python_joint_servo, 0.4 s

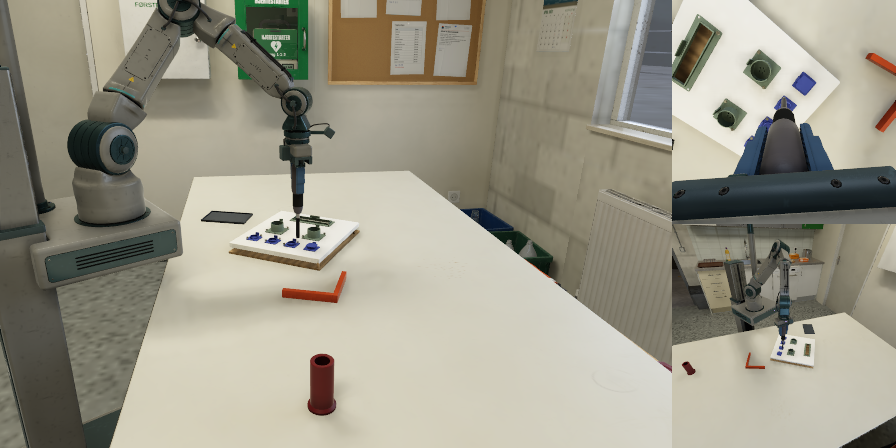R joints -24 36 -51 113 38 49 -29, 501 -122 198, 0 0 -100, -32 -95 0, 34. Torso joints 547. Base. Camera -253 -1186 569, 60 72 -34, 77 -64 2
arm.servo_j([-0.421, 0.634, -0.893, 1.976, 0.659, 0.854, -0.514])
arm.gripper.move(0.034)
torso.move(0.547)
base.move(0.000, 0.000, 0.000)

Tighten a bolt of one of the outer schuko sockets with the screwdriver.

arm.servo_j([-0.415, 0.640, -0.882, 1.981, 0.668, 0.841, -0.519])
arm.gripper.move(0.024)
